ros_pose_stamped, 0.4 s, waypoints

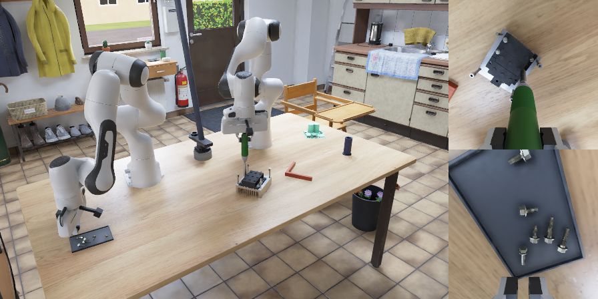R 331 -745 50, 0 -1 -100, 86 -50 0, 10. L 407 -16 247, 2 -1 -100, -42 -91 0, 30. Camera 1548 -870 845, -76 50 -41, 56 83 -3
right_pose: {position: {x: 0.3306, y: -0.7453, z: 0.0497}, orientation: {x: 0.867, y: 0.499, z: -0.004, w: 0.003}}
right_gripper: {position: 0.0097}
left_pose: {position: {x: 0.4071, y: -0.0161, z: 0.2474}, orientation: {x: 0.977, y: -0.214, z: 0.011, w: 0.004}}
left_gripper: {position: 0.0304}

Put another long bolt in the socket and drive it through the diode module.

right_pose: {position: {x: 0.3308, y: -0.7458, z: 0.0452}, orientation: {x: 0.869, y: 0.495, z: -0.004, w: 0.004}}
right_gripper: {position: 0.0093}
left_pose: {position: {x: 0.4070, y: -0.0162, z: 0.2464}, orientation: {x: 0.977, y: -0.214, z: 0.011, w: 0.004}}
left_gripper: {position: 0.0002}
